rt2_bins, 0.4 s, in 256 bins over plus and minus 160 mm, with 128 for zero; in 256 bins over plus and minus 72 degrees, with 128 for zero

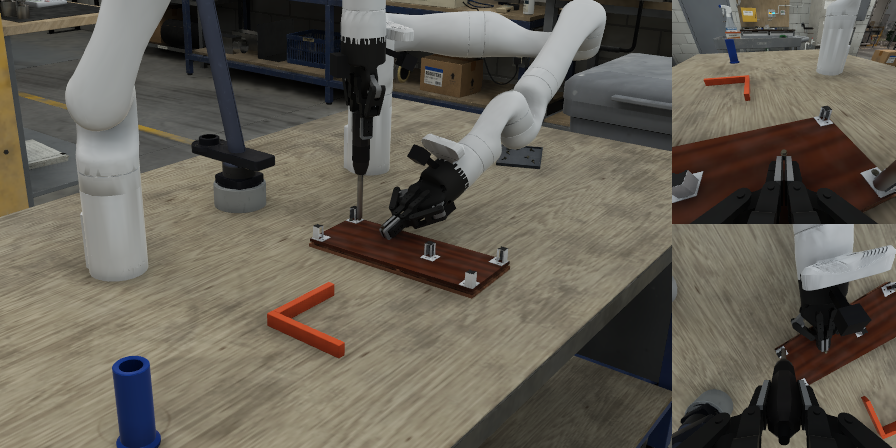R 250 54 198, 0 0 -100, 87 -49 0, 28. L 340 32 36, -23 -86 -46, -97 26 0, 2. Camera 1074 -1027 571, -58 72 -38, 77 63 1

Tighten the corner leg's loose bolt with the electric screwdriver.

0 127 128 128 128 128 128 255 128 128 128 128 128 128 255
